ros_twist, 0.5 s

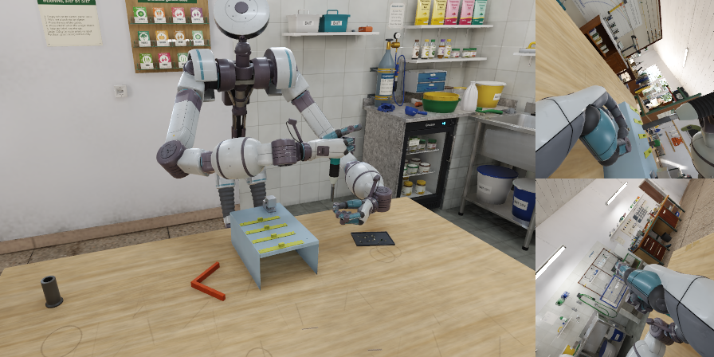R 672 204 405, -55 84 -2, 84 54 -4, 0, tips 85 117 98, 32 55 89, 7 55 89. L 717 139 153, -27 -96 5, -94 28 18, 0, tips 25 -49 133, 28 -65 135, 9 -55 81. Base. Camera 1755 -470 752, -88 30 -37, 33 94 -1

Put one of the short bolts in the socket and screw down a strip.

right_twist: {linear: {x: 0.007, y: 0.021, z: -0.048}, angular: {x: 0.00, y: 0.00, z: 0.00}}
right_gripper: {position: 0.000}
right_thumb: {thumb_x: 0.000, thumb_y: 0.000, thumb_z: 0.000}
right_index: {index_x: 0.000, index_y: 0.000, index_z: 0.000}
right_middle: {middle_x: 0.000, middle_y: 0.000, middle_z: 0.000}
left_twist: {linear: {x: 0.000, y: 0.000, z: 0.000}, angular: {x: 0.00, y: 0.00, z: 0.00}}
left_gripper: {position: 0.000}
left_thumb: {thumb_x: 0.000, thumb_y: 0.000, thumb_z: 0.000}
left_index: {index_x: 0.000, index_y: 0.000, index_z: 0.000}
left_middle: {middle_x: 0.000, middle_y: 0.000, middle_z: 0.000}
cmd_vel: {linear: {x: 0.000, y: 0.000}, angular: {z: 0.000}}
